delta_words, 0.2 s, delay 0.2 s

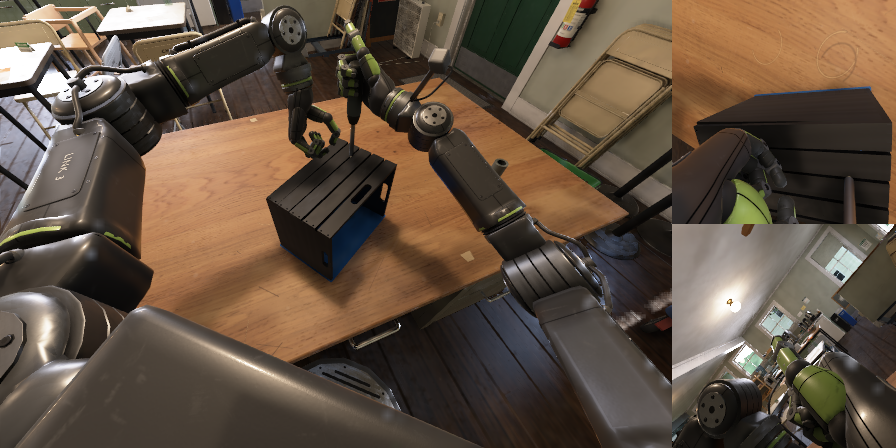R -23 202 502, -99 -10 3, 5 -17 98, 0, tips 64 95 80, 22 35 64, 5 32 57, -11 29 54, -28 42 70. L -6 352 462, 77 60 -23, 64 -75 18, 2, tips 18 -35 107, 18 -60 108, 6 -44 74, -10 -40 66, -21 -39 60. Base. Camera 602, 0 81 59, 100 0 0

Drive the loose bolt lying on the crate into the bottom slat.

R right 0 tipaway 0t500500500i500501498m500503499r500503497l500500499 L close 1t500500500i500500500m500500500r500500500l500500500 B500500500
